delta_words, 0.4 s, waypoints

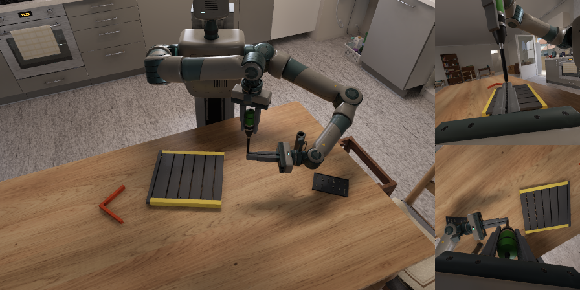R 103 795 877, 1 100 0, -93 0 38, 37. L 112 947 878, -100 -4 4, 4 0 100, 2. Base. Camera 1114, -1 71 71, 100 2 0

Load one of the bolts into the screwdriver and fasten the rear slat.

R down 1 tipaway 0 close 10 L right 2 down 6 tipaway 1 tipright 1 close 1 B500500500
